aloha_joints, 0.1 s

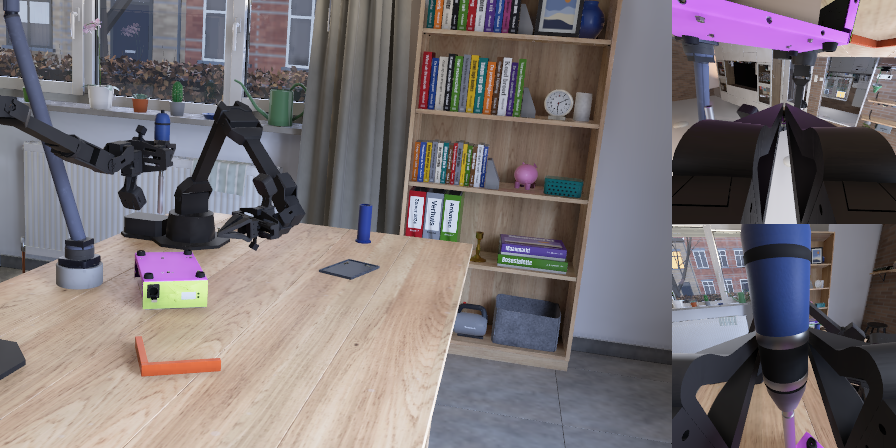R joints 80 5 110 1 -29 -1, 163 82 1074, 19 98 8, 98 -19 0, 34. L joints 33 31 100 85 88 50, 308 69 900, -57 -82 -9, 82 -57 -1, 2. Camera 897 -1465 1298, -21 95 -22, 97 23 7
[0.573, 0.539, 1.740, 1.476, 1.537, 0.866, 0.03, 1.390, 0.086, 1.912, 0.023, -0.505, -0.019, 0.51]

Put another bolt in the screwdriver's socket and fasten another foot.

[0.573, 0.539, 1.740, 1.476, 1.537, 0.866, 0.00, 1.333, 0.090, 1.857, 0.036, -0.466, -0.033, 0.45]
